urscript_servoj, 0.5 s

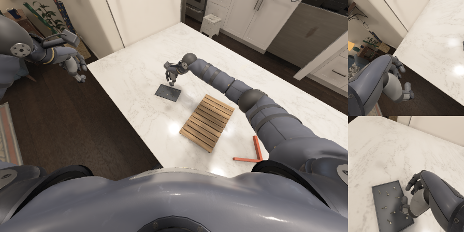R joints 58 16 -65 69 57 -56 29, 630 17 54, -18 23 -96, 91 40 -7, 8, tips 18 30 106, 18 62 108, 6 44 74, -10 40 66, -21 39 59. L joints 45 67 -24 128 58 -98 53, 470 331 273, 0 0 -100, -98 -21 0, 18, tips 17 -24 106, 17 -70 108, 6 -44 74, -10 -40 66, -22 -39 59. Torso joints 665. Base. Camera 114 -1 596, 47 -1 -89, -2 -100 0
servoj([1.0202, 0.2734, -1.1368, 1.2112, 0.9898, -0.9773, 0.5021]) # right
rq_move(234) # right
set_thumb([0.018, 0.030, 0.106]) # right
set_index([0.018, 0.062, 0.108]) # right
set_middle([0.006, 0.044, 0.074]) # right
set_ring([-0.010, 0.040, 0.066]) # right
set_little([-0.021, 0.039, 0.059]) # right
servoj([0.7894, 1.1776, -0.4226, 2.2361, 1.0201, -1.7063, 0.9309]) # left
rq_move(208) # left
set_thumb([0.017, -0.024, 0.106]) # left
set_index([0.017, -0.070, 0.108]) # left
set_middle([0.006, -0.044, 0.074]) # left
set_ring([-0.010, -0.040, 0.066]) # left
set_little([-0.022, -0.039, 0.059]) # left
set_torso([0.665])
set_base([0.000, 0.000, 0.0000])

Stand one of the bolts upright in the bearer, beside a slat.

servoj([1.0001, 0.3020, -1.1263, 1.1383, 1.3554, -0.9969, -0.3468]) # right
rq_move(255) # right
set_thumb([0.018, 0.036, 0.104]) # right
set_index([0.019, 0.056, 0.106]) # right
set_middle([0.006, 0.044, 0.071]) # right
set_ring([-0.010, 0.040, 0.063]) # right
set_little([-0.020, 0.039, 0.056]) # right
set_index([0.017, -0.069, 0.108]) # left
set_ring([-0.010, -0.040, 0.065]) # left
set_little([-0.021, -0.039, 0.059]) # left
